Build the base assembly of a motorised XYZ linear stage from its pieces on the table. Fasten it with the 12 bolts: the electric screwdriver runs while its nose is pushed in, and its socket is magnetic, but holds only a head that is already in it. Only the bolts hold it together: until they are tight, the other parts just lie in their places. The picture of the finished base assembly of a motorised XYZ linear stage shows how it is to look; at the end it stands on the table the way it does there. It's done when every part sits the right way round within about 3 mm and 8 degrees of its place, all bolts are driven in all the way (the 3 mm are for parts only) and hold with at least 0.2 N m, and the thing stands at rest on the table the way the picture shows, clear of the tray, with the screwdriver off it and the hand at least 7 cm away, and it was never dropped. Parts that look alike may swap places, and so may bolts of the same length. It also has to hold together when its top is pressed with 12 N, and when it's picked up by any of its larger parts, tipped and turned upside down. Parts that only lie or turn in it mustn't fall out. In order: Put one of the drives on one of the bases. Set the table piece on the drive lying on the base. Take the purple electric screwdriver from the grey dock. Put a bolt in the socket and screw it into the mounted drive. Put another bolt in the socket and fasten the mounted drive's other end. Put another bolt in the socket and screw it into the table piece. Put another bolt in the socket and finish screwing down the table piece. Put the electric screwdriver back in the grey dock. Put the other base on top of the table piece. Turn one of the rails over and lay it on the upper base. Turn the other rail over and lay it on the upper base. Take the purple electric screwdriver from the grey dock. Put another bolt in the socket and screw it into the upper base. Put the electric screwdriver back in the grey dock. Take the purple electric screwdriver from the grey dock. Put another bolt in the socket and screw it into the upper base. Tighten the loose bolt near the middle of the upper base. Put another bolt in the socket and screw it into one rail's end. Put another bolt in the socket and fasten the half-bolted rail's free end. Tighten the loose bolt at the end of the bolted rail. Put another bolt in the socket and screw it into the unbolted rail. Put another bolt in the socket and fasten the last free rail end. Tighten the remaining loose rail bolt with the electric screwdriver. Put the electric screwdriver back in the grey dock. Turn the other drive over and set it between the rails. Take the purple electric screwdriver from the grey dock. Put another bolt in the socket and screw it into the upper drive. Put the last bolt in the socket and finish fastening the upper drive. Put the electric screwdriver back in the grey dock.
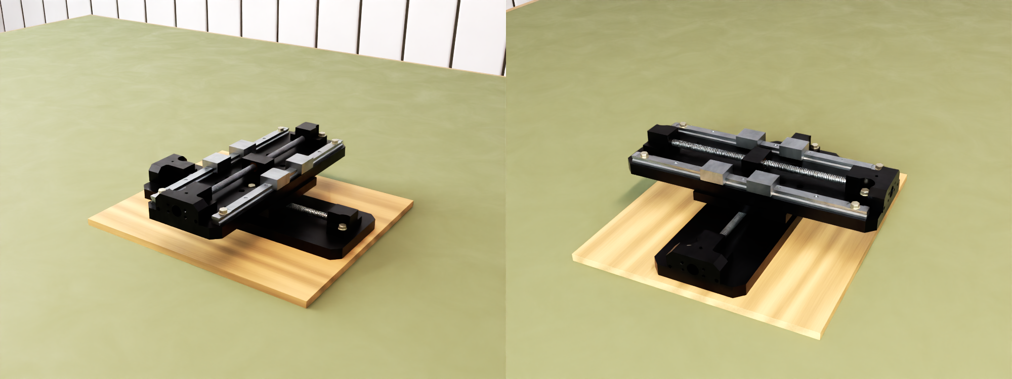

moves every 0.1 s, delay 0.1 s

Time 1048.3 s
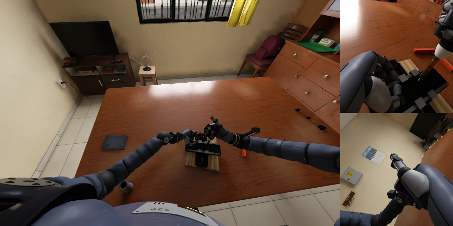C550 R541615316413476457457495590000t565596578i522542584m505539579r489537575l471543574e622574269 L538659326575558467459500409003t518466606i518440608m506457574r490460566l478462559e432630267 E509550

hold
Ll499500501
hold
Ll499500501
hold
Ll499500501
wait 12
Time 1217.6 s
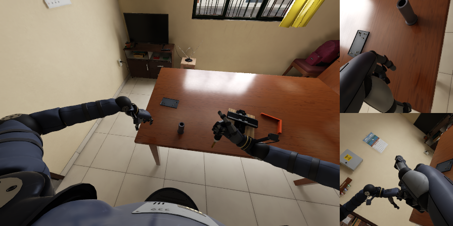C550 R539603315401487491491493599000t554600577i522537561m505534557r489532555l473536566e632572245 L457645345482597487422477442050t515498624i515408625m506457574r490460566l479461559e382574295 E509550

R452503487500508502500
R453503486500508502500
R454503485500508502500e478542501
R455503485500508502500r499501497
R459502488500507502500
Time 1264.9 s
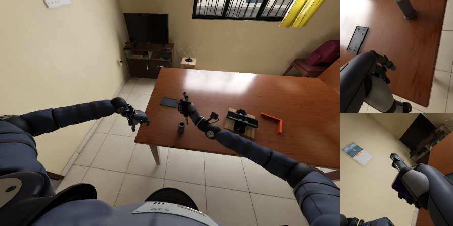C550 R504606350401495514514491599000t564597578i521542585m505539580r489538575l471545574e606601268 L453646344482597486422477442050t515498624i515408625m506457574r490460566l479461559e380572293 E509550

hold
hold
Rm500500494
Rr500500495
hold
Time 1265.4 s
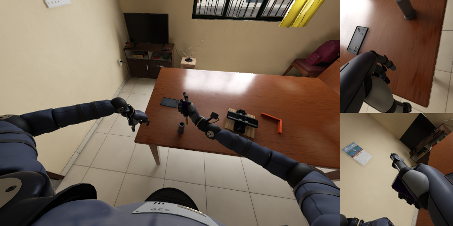C550 R504606350401495514514491599000t564597578i521542585m505539580r489537575l471545574e606601268 L453646344482597486422477442050t515498624i515408625m506457574r490460566l479461559e380572293 E509550

R500493500l500499498 L500493500
R500480500i501499494e500503496 L500479500
R500473499m500500494e503498499 L500472500
R501478499 L500478499
R501487499i500499494 L500488499
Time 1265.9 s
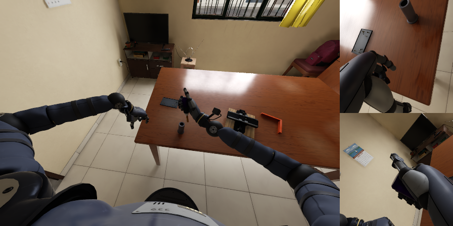C550 R504598350401495514514491599000t564597578i522541585m505538579r489537575l471544574e606601267 L453637344482597487422477442050t515498624i515408625m506457574r490460566l479461559e379569292 E509550

R500495500m500500493 L500495500
hold
hold
Ri500499494
hold
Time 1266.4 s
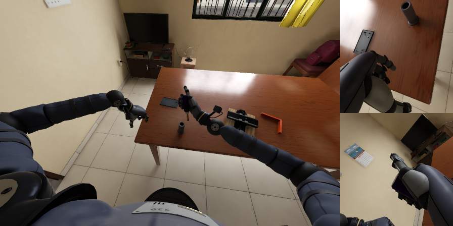C550 R503596350401495514514491599000t564597578i521541584m505538579r489537575l471544574e607599268 L453635344482597486422477442050t515498624i515408625m506457574r490460566l479461559e379568292 E509550

hold
B500500499
R503500500 L502500500 B500500493
R509499499500502500500 L508500502500502500500 B500500481
R518500498500504500500 L517500505500504500500 B500500467
R525500497500505499500 L524499507500505500500 B500500455
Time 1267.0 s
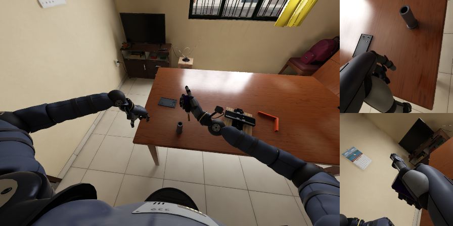C550 R505596350401495515516491598000t564597578i521541584m505538579r489537575l471544574e609599267 L455636344482597486421477443050t515498624i515408625m506457574r490460566l479461559e380569293 E509550

R527500496500505499500 L526499506500505500500 B500500446
R524499496500505500500r500500495 L524499505500505500500 B500500437
R519500495500504500500 L520499504501505500500 B500500430
R516499496500504500500 L517499503501504500500 B500500425
R513499497i500499494l501499498 L513500502500503501500 B500500423
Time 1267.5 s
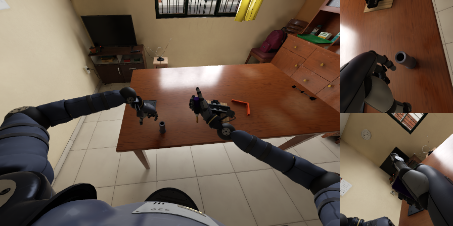C550 R518596349403495525525491596000t564597578i521540584m505537579r489536574l471544574e614596264 L467635348481597489416478451050t515498624i515408625m506457574r490460566l479461559e385572298 E509550

R509500498500502500500 L509500501 B500500422
R505499498 L504500500 B500500424
R499499499500500499500 L499500499 B500500429
R494499500500499499500i500499494r500500495 L494499498501499499500 B500500435
R489499502500498499500 L489500498500498499500 B500500443
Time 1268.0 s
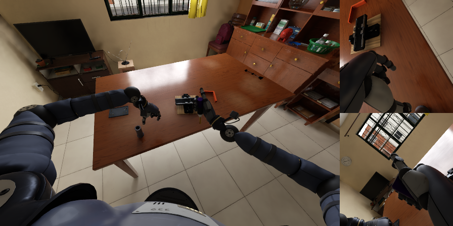C550 R520596348404495527527492596000t564597578i521540584m505537578r489536574l472543573e616595261 L470635348480597489415477453050t515498624i515408625m506457574r490460566l479461559e388573301 E509550

R486500503500497500500 L485500497500497500500 B500500452
R482500504500496500500 L482500496500496500500 B500500464
R478500503500495499500m500501493r500501495l500499498e489503514 L479500495500495500500e485492487 B500500476
R475499503500495499500i500499494 L475500493500495500500 B500500489
R474499503500495499500e486503516 L474499493500495500500 B504500500
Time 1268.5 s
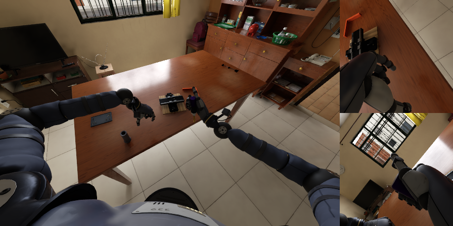C550 R511596350402495520520491598000t564597578i521540584m505537578r489535574l472542573e612597263 L461636346481597488418477447050t515498624i515408625m506457574r490460566l479461559e384571298 E509550

R475500503500495499500e486504514 L475500492500495500500 B513500509
R479501504500495499500i501499493m500501493e488504512 L479501494500495499500 B523500516
R483503505499496500500e490503510 L483502497499496500500 B533501522
R487502505499497500500e491503508 L486502498499497500500 B543501528
R488501503500497499500e492502506 L488501497500497500500 B552502532
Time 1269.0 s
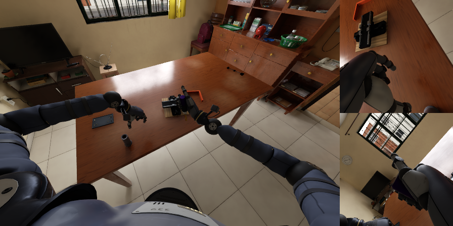C550 R500596351401495512512492599000t564597578i522539583m505537578r489535573l472542573e605600266 L450635343482597486423477440050t515498624i515408625m506457574r490460566l479461559e377568290 E509550

R490500502500497499500e493502505 L490501497500497500500 B558502536
R491500502e494501505 L491500497 B563502540
R493501502500498499500e496500504 L493500497499498500500 B566503541
R494501501m500501493e497499504 L495500498 B568503544
R496500501500499500500e499498503 L496501499500499500500 B569503542
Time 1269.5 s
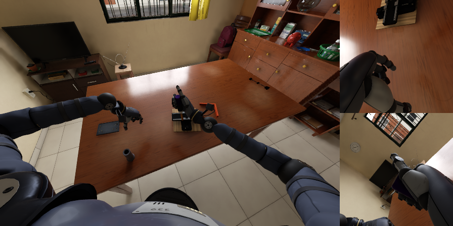C550 R495596351400496507508491599000t564597578i522539583m505536578r489535573l472542573e601602266 L445636341483597485426477437050t515498624i515408625m506457574r490460566l479461559e374566284 E509550

R499500500 B567503541
R502500500 L501500500 B563502539
R503500499500501499500 L503499500500501500500 B558502535
R506499498 L505498500 B552502532
R506499498500502499500 L505499501500501500500 B543501528
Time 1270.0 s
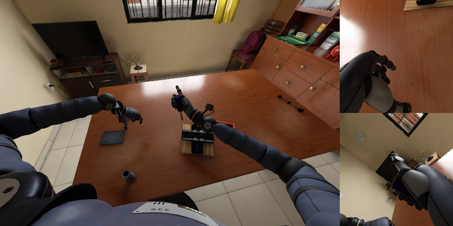C550 R495596350400495508508492599000t564597578i522539583m505536578r489535573l472542573e602602268 L445636341483597485425477437050t515498624i515408625m506457574r490460566l479461559e374566284 E509550

R508500498500502500500 L506499502500502500500 B534501520
R511498498501502500500 L509498502501503500500 B524501515
R512499497500503499500 L511498502501503500500 B514500509
R513498496500503499500e511493497 L512498502501503500500
R513499496501503500500e508497494 L512498502500503500500
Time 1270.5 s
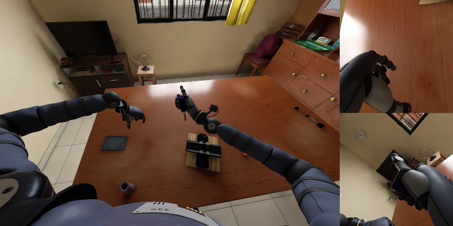C550 R500597350401496512512492599000t564597578i522539583m505536578r489535573l472542573e605600269 L450636343482597486423477441050t515498624i515408625m506457574r490460566l479461559e376567288 E509550

R509500497 L508499501
R504499500
L500501500
R500500501 L500500500
R501499499 L502500500
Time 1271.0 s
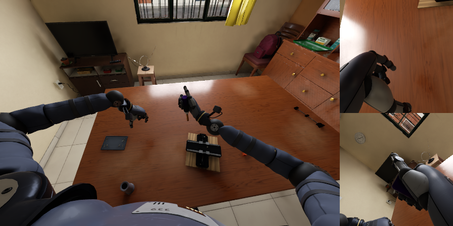C550 R503596350401495514514491599000t564597578i522539583m505536578r489535573l472542573e607600268 L453636344482597486422477442050t515498624i515408625m506457574r490460566l479461559e378568292 E509550

hold
hold
hold
hold
hold
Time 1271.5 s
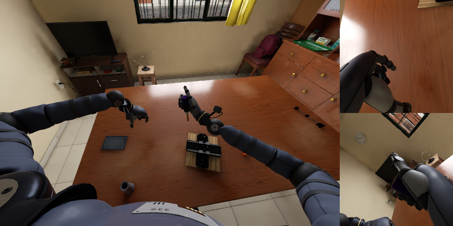C550 R503596350401495514514491599000t564597578i522539583m505536578r489535573l472542573e607600268 L453636344482597486422477442050t515498624i515408625m506457574r490460566l479461559e379569292 E509550

R500499499
hold
hold
hold
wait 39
R501500497501499500500e501501498 L498499500t500496497i500508491
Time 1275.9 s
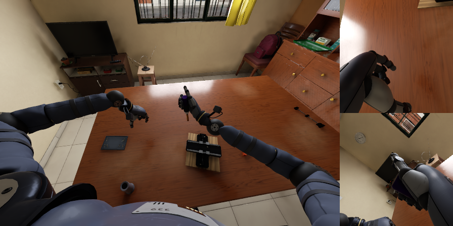C550 R503596350401495514514491599000t564597578i522539583m505536578r489535573l472542573e607599268 L453636344482597486422477442050t515498624i515408625m506457574r490460566l479461559e379569292 E509550

R501500491502496501500e503499497 L495499500500502499500t501490489i501513483
R500501486503494501500 L493499500t501488483i502511484
R500501485504493501500 L492499500500502499500t501491486i502509491
R500500485504493501500 L492499500500503499500t500490492i501510498
R500500485504493501500 L492499500500503498500t500490497i501511499
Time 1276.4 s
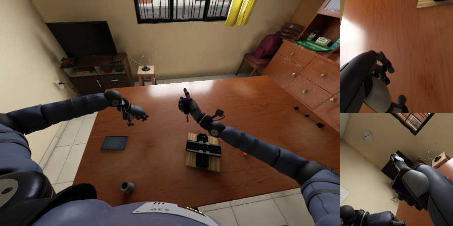C550 R503596345400492506507487599000t564597578i522539583m505536578r489535573l472542573e610596269 L450636344483598486420478444030t517485609i516423608m506457574r490460566l479461559e377568291 E509550

R499500480505490502500 L486502500500504497500t501489499i501512500
R499499469508485503500 L473509500499508496500t501492500i501505500
R499500459510480505500 L463515500498512494500t501494500i501505500
R498501454510478506500 L457518501498514493500t500494500i500503500
R497502454510478507500r499501495 L455518502498515493500t500500499i500503499
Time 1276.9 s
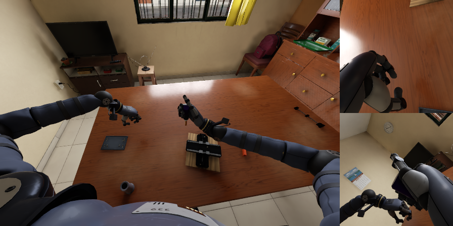C550 R503596330402487482486475596000t564597578i522539583m505536577r489535573l472542573e614585273 L440639344487598487412483455009t517471607i518437608m506457574r490460566l479461559e373567285 E509550

R497502455509479508500 L455519502498515493500t500497497i501509496m500500498r500500498l500500499
R497502457509479509500 L455519502498515493500t501490494i503515492m500500497r500500497l500500497
R497502457508478509500r500501495 L455519502497515493500t502487493i503515492m500500497r500500497
R496502456508478510500m500501493 L458518502497515494500t500502503i499493504m500500502r500500501l500500501
R496502456507479511500e483508513 L462517502497513495500t499504503i498490505m500500502l500500502
